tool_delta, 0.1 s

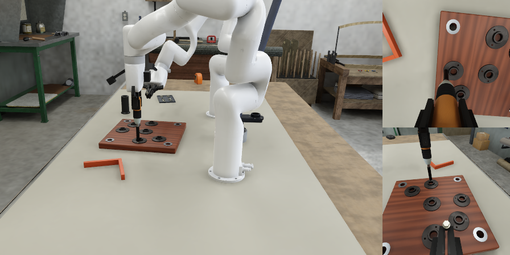R -186 410 1584, -24 50 -83, -96 0 28, 3. L -201 369 1288, 1 100 1, 3 -1 100, 31. Camera 565, 1 34 94, 100 -2 0

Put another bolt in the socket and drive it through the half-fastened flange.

R500500500500500500497 L500500485500500500488
